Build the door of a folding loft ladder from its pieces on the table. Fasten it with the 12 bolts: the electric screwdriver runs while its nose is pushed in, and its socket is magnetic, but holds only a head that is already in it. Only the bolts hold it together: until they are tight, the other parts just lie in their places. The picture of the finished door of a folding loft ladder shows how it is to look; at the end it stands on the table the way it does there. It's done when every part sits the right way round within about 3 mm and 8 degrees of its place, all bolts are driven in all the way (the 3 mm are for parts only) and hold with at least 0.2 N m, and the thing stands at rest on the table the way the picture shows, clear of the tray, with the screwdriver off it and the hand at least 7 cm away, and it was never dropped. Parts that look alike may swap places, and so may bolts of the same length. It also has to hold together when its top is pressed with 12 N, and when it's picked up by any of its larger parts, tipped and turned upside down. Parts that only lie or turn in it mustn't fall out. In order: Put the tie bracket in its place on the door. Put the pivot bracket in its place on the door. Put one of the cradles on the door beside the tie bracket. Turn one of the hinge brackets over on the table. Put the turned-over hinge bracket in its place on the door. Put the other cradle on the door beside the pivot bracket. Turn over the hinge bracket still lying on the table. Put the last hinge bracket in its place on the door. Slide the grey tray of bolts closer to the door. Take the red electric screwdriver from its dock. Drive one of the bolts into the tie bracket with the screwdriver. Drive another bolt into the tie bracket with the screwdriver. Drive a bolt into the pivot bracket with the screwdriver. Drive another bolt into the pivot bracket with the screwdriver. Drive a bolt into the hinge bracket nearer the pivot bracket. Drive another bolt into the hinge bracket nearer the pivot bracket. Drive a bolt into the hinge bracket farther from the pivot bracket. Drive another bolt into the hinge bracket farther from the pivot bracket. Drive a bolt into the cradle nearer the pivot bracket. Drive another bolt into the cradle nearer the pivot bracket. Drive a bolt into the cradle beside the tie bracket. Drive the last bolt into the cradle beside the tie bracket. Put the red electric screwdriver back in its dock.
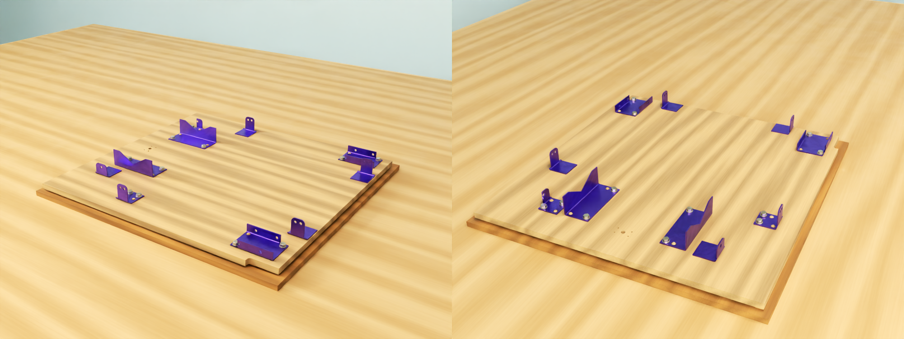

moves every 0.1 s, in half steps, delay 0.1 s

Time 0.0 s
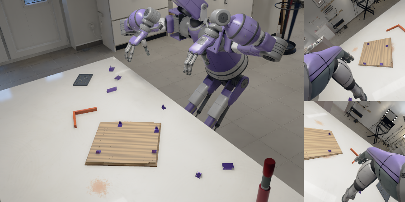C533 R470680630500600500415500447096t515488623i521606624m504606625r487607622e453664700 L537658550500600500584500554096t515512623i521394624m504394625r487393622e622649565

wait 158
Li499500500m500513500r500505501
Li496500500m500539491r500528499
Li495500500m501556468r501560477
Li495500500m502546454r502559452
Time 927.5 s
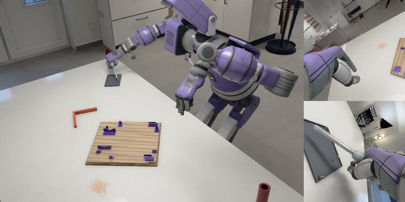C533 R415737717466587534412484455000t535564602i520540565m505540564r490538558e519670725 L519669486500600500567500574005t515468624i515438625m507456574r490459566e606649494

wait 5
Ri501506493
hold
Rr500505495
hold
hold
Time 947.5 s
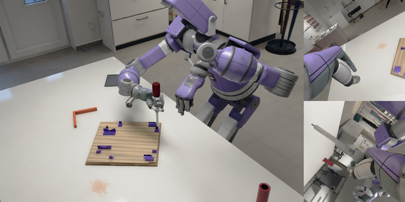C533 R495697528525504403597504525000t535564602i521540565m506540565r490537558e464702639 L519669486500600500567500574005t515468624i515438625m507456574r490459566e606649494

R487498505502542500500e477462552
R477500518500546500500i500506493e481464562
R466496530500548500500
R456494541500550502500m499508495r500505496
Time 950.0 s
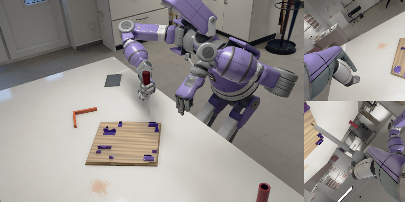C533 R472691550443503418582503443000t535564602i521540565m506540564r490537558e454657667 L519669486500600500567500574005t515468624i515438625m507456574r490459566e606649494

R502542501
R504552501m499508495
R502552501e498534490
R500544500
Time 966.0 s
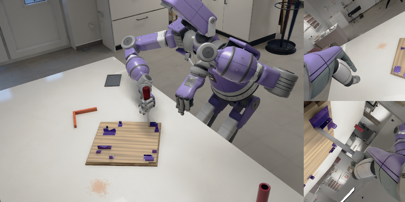C533 R470710550443505418582502443000t535564602i520540565m505540565r490538558e457680670 L519669486500600500567500574005t515468624i515438625m507456574r490459566e605649494

R502452501i501506493m500507494
R502480500
R498484499
hold
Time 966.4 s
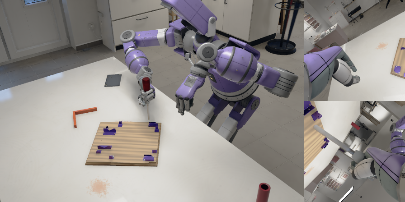C533 R471700550443504418582502443000t535564602i521540565m505540564r490537558e456673670 L519669486500600500567500574005t515468624i515438625m507456574r490459566e605649494

R500494500500500500500
hold
Rm500508495
R500500500
hold
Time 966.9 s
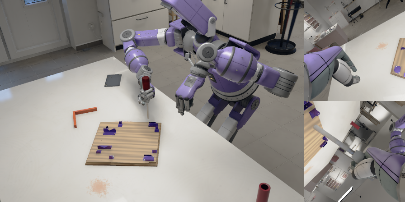C533 R471698550443503418582502443000t535564602i521540565m505540564r490538558e456672670 L519669486500600500567500574005t515468624i515438625m507456574r490459566e605649494

R498500500
R482492502498506499500
R451480509487516499500
R416464519477528499500e510514526
R393454535469534501500
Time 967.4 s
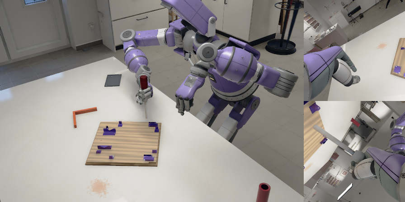C533 R466696550439500421579500439000t535564602i521540565m505540564r490538558e456673672 L519669486500600500567500574005t515468624i515438625m507456574r490459566e605649494

R383444552462536503500
R385442570458532506500i500507493
R396442584455526508500
R409440595453520511500e532518550
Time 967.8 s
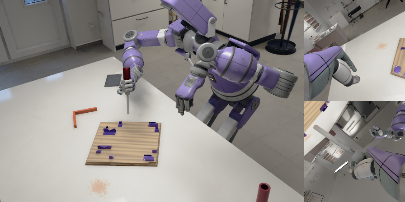C533 R442685561422481440563483424000t535564602i521540565m505540564r490538558e460677681 L519669486500600500567500574005t515468624i515438625m507456574r490459566e605649494

R424438606452514513500
R440440614452506513500e534510548
R465446607456498512500
R483456594461492511500e527506535
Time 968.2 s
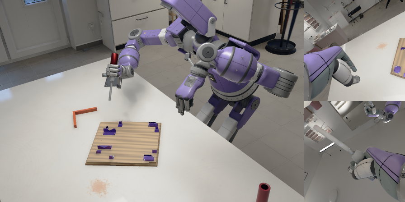C533 R426671583420457459558462428000t535564602i520540565m505540564r490538558e467679692 L519669486500600500567500574005t515468624i515438625m507456574r490459566e605649494

R496466571469490509500
R503480547481492505500
R503490520490496502500
hold
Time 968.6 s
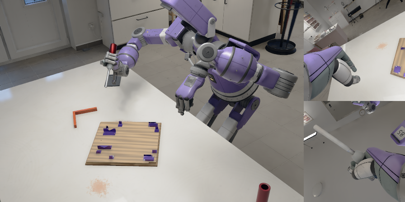C533 R424664599425444464565451441000t535564602i520540565m505540564r490538558e471679698 L519669486500600500567500574005t515468624i515438625m507456574r490459566e605650494

hold
R500498498500502498500
hold
hold
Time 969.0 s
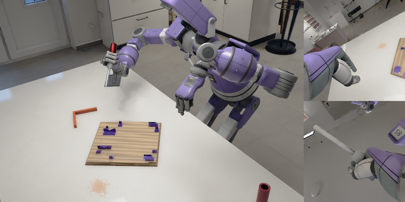C533 R424664600426443465565451442000t535564602i520540565m505540564r490538558e471679698 L519669486500600500567500574005t515468624i515438625m507456574r490459566e605650494

hold
R499500504
R498502509502502500500e508504506
R495504515
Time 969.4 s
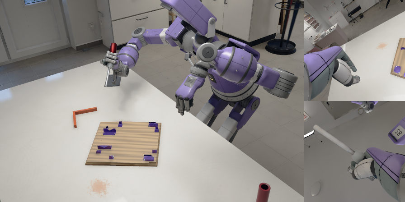C533 R424664600426443466565450442000t535564602i520540565m505540564r490538558e471679698 L519669486500600500567500574005t515468624i515438625m507456574r490459566e605650494

R493506524504504501500
R491508531504506501500i501506493e516496517
R490510537504506501500
R489510542504508501500e520494522
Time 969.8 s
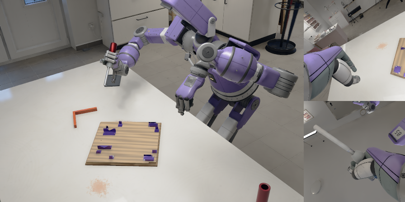C533 R422666606425443467563453439000t535564602i520540565m505540564r490537558e474679701 L519669486500600500567500574005t515468624i515438625m507456574r490459566e605649494

R490508545505508503500
R492510547507508503500e522486526
R494506546507506503500r499505497
R496506546509504502500
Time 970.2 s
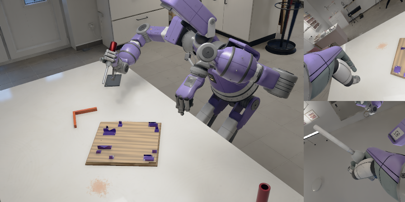C533 R421668615425442469561457434000t535564602i520540565m505540564r490537558e478676705 L519669486500600500567500574005t515468624i515438625m507456574r490459566e605650494

R496502544509504504500
R499502539509502502500
R502500534509500502500
R506498527509498504500i501507494
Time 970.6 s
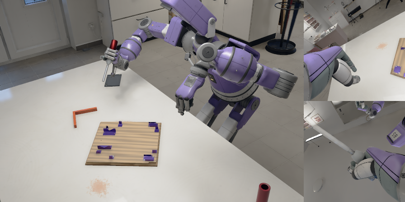C533 R420669624426442466561462430000t535564602i520540565m505540564r490538558e482670709 L519669486500600500567500574005t515468624i515438625m507456574r490459566e605650494

R506498519509494504500r500505497e500464502
R508498508509492504500e492458494 Le502496500
R511508502511488504500e485458487
R516512490511480504500r500505496e477458481
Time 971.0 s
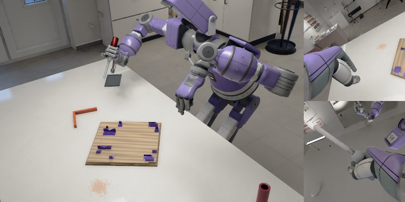C533 R422668628428442461564468430000t535564602i521540565m505540564r490538559e483662711 L519669486500600500567500574005t515468624i515438625m507456574r490459566e606648494

R521498475512476506500e477466479
R520502471510478506500e482490486
R518506473507480504500e485498487
R515508476507484503500e482496486 Le502494501
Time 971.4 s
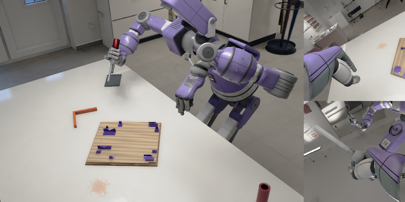C533 R426669622439442446576476439000t535564602i521540565m506540564r490538558e479657707 L519669486500600500567500574005t515468624i515438625m507456574r490459566e605650493

R513506476507486503500
R512506479505486503500e481490480
R513510478505486503500i500506493r499505496 Le500502500
R512508479505488503500e484498483
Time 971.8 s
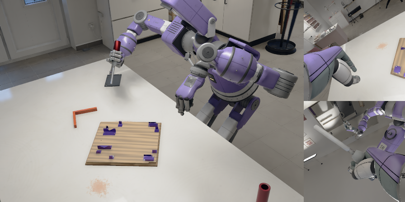C533 R429671618446443438582480447000t535564602i521540565m506540564r490538558e476656704 L519670486500600500567500574005t515468624i515438625m507456574r490459566e605650494

R510502481503490503500
R507508486504492501500e492506492
R507502488502492501500
hold
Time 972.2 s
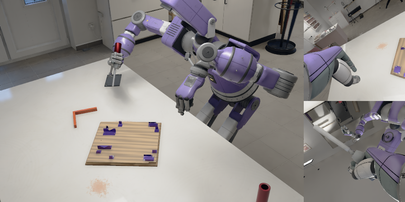C533 R432673614452443433586483453000t535564602i520540565m505540564r490538558e472655701 L519669486500600500567500574005t515468624i515438625m507456574r490459566e605650494

R501500498
hold
hold
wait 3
R502498500504498499500
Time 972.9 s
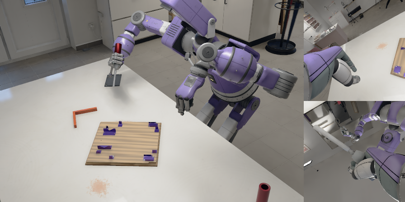C533 R432673613453443433587483454000t535564602i520540565m505540564r490538558e472655700 L519669486500600500567500574005t515468624i515438625m507456574r490459566e605650494

R506498501506494499500e509508510
R513500501508490500500e515518519
R517502502513486501500i501506493e522526526
R519504504516484500500e527532529
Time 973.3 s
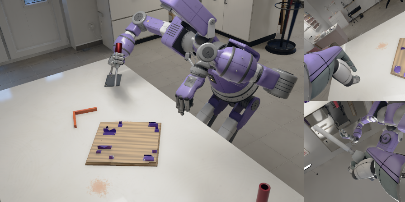C533 R434673613457445428589485457000t535564602i520540565m505540564r490538558e473657702 L519669486500600500567500574005t515468624i515438625m507456574r490459566e605650494

R520506508519484502500e532540532
R520510514524484505500
R514516524528486508500e538542530
R506526534535492508500e537536526
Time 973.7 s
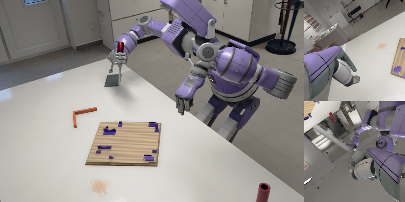C533 R439675615467456417594494466000t535564602i520540565m505540564r490538558e480665709 L519669486500600500567500574005t515468624i515438625m507456574r490459566e605650493

R492536547541502509500m499508495e544530529 Le500500500
R473548570547516510500
R454552595551530509500e568536536
R439544619551544507500
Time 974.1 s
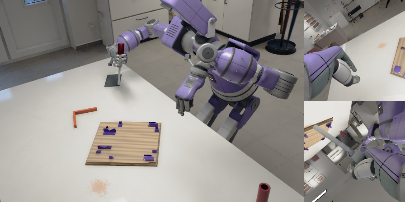C533 R435685627464479409592511461000t535564602i520540565m505540564r490538558e490673715 L519670486500600500567500574005t515468624i515438625m507456574r490459566e605650493

R437542634548554501500
R441530643540560497500i501507494m500508495
R448522650536564494500e576522519
R460512647529560491500
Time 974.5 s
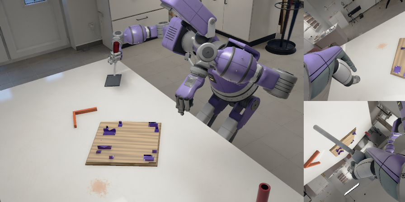C533 R422694656431505427571527435000t535564602i521540565m505540564r490538558e506678721 L519669486500600500567500574005t515468624i515438625m507456574r490459566e605650493

R473506640522556491500m501508495e558512511
R484500619517548492500
R492496588513536493500
R497494556507522494500e519500502
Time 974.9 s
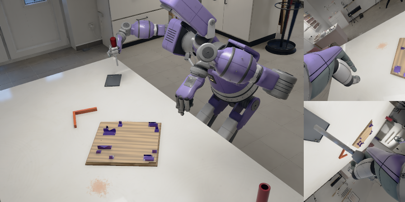C533 R416696686410518460544535417000t535564602i521540565m506540564r490538558e519681724 L519669486500600500567500574005t515468624i515438625m507456574r490459566e605651493

R498498525503510497500
R499498504
Ri500506493
hold
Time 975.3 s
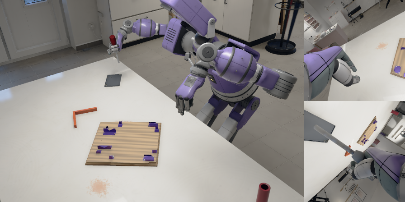C533 R415696691408521467539536415000t535564602i521540565m506540564r490538558e521681724 L519669486500600500567500574005t515468624i515438625m507456574r490459566e605650493

R500498500500502498500
R500500500
R501512498m499508495
R501526498
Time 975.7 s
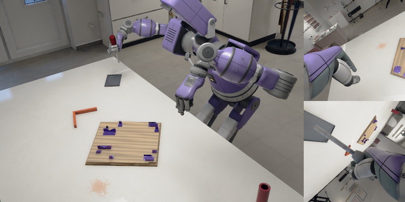C533 R415696691408521467538536415000t535564602i520540565m506540564r490538558e521681724 L519669486500600500567500574005t515468624i515438625m507456574r490459566e605650493

R500546498
R500564500
R500568500
R500560502500500498500
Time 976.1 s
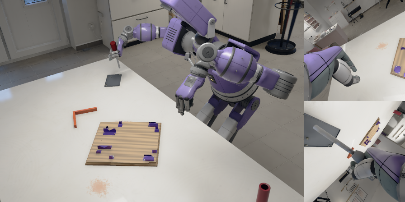C533 R415707691408521467538536415000t535564602i520540565m505540564r490538558e522684723 L519669486500600500567500574005t515468624i515438625m507456574r490459566e605650493

R500542500
R500522502
Rm501508495
R502502500
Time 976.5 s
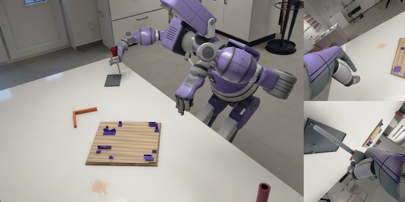C533 R415715691408521467538536415000t535564602i520540565m505540564r490538558e522688722 L519669486500600500567500574005t515468624i515438625m507456574r490459566e605650493

hold
Rr500504497
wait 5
Ri501506493m499508495
Rr500504496
hold
hold
hold
Rm500508495
hold
hold
hold
Rr499504497
hold
hold
Rm501508495
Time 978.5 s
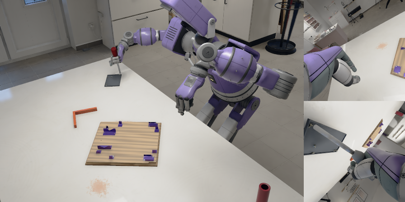C533 R415715691408521467538536415000t535564602i521540565m506540564r490538558e522688722 L519669486500600500567500574005t515468624i515438625m507456574r490459566e605650493

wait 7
R500498502m499508495r500504496
R501496506496500501500
R505496511488498503500
R508494519483498506500
R510492524479498507500i500507494
